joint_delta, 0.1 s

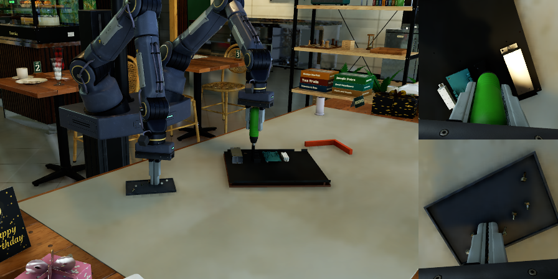R joints -19 56 -35 110 15 16 42, 434 -245 16, 4 -8 -100, -85 -52 0, 2. L joints -10 52 4 78 -27 58 -46, 555 99 141, -1 -1 -100, -96 -27 1, 31. Torso joints 531. Base. Camera 1395 -1073 546, -63 71 -30, 75 67 1

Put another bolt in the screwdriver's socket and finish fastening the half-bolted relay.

R496498498501500502501498 L501500500504499494500469 B500500500
